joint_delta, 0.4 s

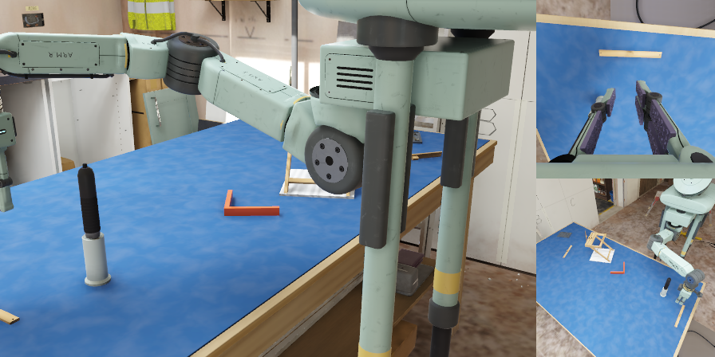R joints 8 109 -90 74 -72 95 -28, 736 305 185, -1 -1 -100, 100 8 -1, 32. Torso joints 616. Base. Camera -198 788 529, 57 -76 -32, -81 -59 -1

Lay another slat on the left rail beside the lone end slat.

R447434447470449434523500 B500500500
